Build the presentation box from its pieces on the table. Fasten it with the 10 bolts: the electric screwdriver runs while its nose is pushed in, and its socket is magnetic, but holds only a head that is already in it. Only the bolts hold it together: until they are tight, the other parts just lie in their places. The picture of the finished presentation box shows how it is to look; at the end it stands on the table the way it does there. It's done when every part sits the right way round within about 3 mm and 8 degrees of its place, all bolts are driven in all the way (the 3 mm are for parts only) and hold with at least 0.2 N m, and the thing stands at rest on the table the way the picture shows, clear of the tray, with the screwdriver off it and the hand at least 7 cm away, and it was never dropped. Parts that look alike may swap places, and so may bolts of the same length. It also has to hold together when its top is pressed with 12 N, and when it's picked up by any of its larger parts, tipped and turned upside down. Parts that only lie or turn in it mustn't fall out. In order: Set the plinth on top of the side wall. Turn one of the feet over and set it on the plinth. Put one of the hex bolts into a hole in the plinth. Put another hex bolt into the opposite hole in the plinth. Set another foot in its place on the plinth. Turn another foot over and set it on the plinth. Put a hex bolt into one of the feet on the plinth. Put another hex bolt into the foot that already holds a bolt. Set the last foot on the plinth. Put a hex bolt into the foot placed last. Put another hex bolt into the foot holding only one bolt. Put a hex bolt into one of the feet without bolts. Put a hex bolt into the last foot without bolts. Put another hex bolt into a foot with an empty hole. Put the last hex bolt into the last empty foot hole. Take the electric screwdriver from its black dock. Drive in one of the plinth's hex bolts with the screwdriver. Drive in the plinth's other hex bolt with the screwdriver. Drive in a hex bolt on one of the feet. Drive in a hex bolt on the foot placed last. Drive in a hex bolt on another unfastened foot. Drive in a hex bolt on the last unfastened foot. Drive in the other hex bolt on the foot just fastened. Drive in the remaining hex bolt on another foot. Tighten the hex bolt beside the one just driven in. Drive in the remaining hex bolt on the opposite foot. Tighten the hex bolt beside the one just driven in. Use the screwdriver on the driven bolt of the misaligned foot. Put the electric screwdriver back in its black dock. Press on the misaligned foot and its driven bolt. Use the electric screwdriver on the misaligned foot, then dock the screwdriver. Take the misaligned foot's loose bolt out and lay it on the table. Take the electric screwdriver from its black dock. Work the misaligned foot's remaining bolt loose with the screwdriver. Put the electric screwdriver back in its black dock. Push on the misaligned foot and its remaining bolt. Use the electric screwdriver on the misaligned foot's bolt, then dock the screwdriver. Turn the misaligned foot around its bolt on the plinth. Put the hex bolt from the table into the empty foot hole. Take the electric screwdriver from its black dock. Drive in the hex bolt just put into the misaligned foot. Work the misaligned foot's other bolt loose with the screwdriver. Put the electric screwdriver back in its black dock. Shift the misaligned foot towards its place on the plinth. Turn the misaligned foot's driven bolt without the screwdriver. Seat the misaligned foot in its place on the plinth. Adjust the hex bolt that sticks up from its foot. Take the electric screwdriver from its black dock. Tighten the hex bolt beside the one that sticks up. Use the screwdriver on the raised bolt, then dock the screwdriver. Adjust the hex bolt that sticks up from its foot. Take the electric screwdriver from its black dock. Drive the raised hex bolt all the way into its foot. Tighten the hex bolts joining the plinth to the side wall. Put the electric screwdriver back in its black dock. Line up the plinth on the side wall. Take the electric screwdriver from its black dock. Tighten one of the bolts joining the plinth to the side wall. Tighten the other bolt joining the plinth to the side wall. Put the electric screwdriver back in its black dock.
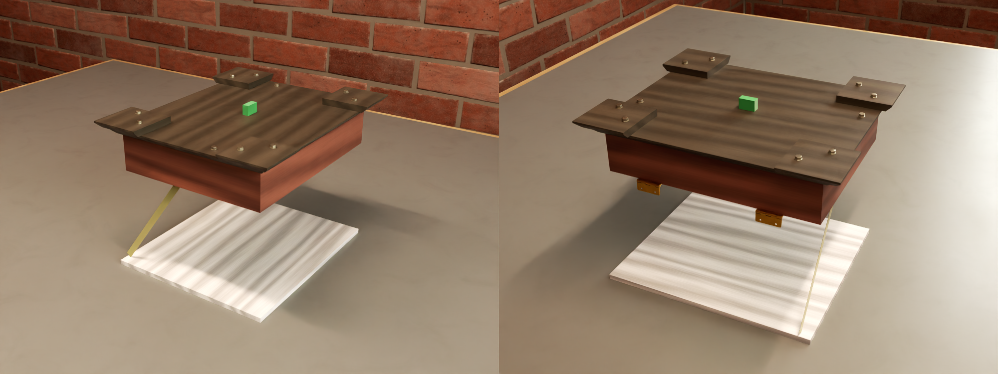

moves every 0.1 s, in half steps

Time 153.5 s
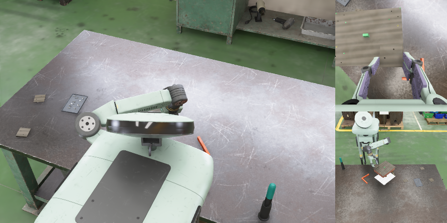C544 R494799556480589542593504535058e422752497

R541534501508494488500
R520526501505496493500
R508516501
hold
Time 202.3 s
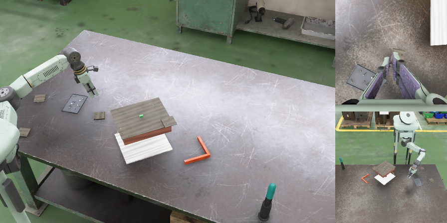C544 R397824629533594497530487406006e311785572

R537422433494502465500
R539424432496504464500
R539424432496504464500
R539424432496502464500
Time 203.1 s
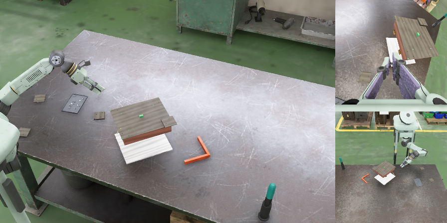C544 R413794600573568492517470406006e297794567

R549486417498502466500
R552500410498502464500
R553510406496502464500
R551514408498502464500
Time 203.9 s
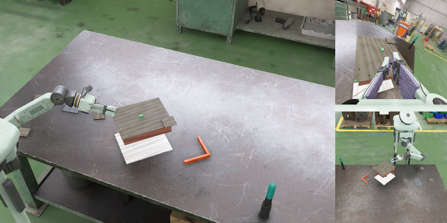C544 R433796562596526489499464407006e296825558

R532526440498500478500e514570477
R520528462500500486500
R512526478499500492500
R505518491
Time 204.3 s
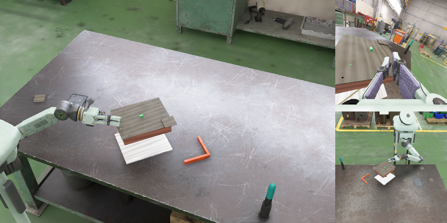C544 R438800553598515489495464407006e299836554

R502514498
R500506502500502500500
R500502500
hold
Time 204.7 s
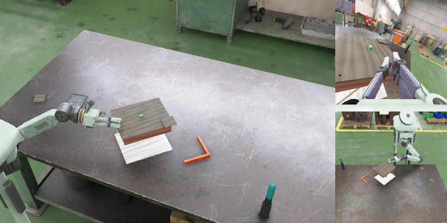C544 R438803553598514488494463407006e299837553

hold
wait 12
R500502500
R500504500
R498508502
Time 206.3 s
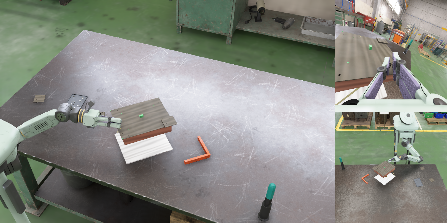C544 R438803553598514488494464407006e298838553

R498510502
R500508500
R500506500
R500504500
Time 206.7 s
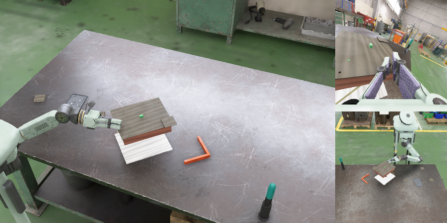C544 R438805553598514488494464407006e298839552

R500504500
R500504500
R500504500
hold
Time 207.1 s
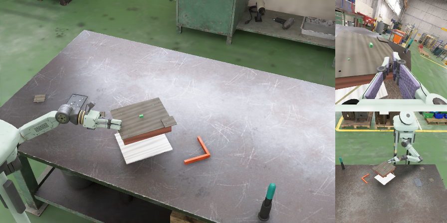C544 R438805553598514488494464407006e298839551

hold
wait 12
R502502500
hold
R504502499
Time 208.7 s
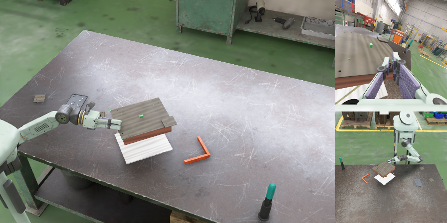C544 R438805553598514488494463407006e298839551

hold
hold
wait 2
R498500502
hold
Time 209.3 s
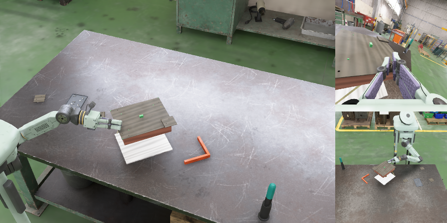C544 R438806553598514488494464407006e298839552

hold
R496500501
hold
hold
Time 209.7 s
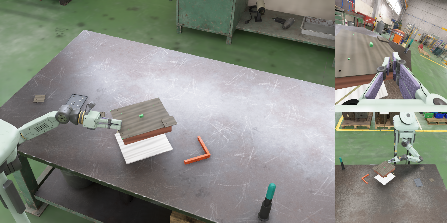C544 R438805553598514488494463407006e298839551

R498500498
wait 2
R500500498
hold
R502500498
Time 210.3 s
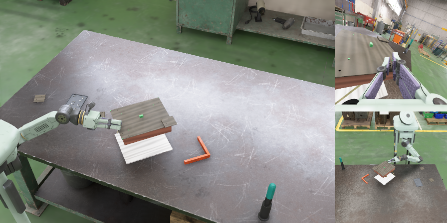C544 R438806553598514488494464407006e298839551

hold
R500500500500500500500
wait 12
R500496500
R500492500
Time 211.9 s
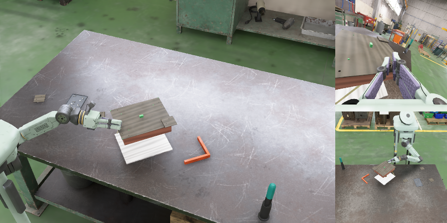C544 R438805553598514488494464407006e298839551

R500488500
R500488500
R500490500
R500494500
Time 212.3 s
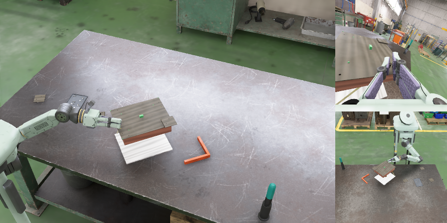C544 R438803553598514488494464407006e298838553

hold
hold
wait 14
R500502500502500500500
R500506500
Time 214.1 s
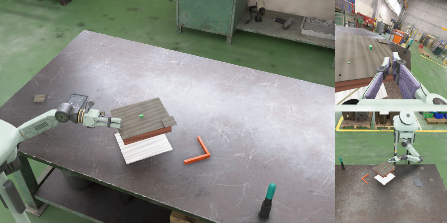C544 R438803553598514489494464407006e299838553

R500508500502500500500
R500510500502500500500
R500508500
R500506500
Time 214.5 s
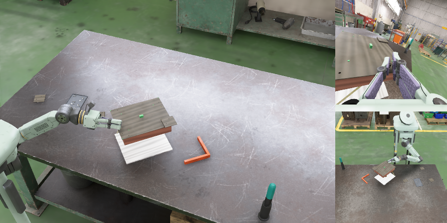C544 R438805553598514489494465406006e298839552

R500504500
R500504500
hold
R500502500
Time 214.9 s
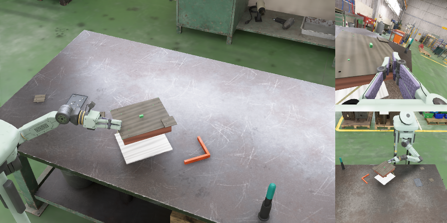C544 R438805553598514489494465406006e298839551

R500502500
hold
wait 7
R500502500
R500504500
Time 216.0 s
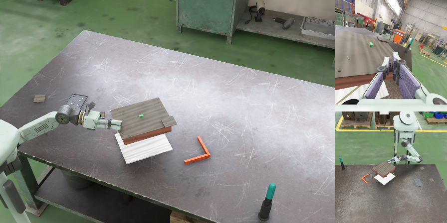C544 R438806553598514489494465406006e298839551

hold
hold
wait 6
R500500500500500500505
hold
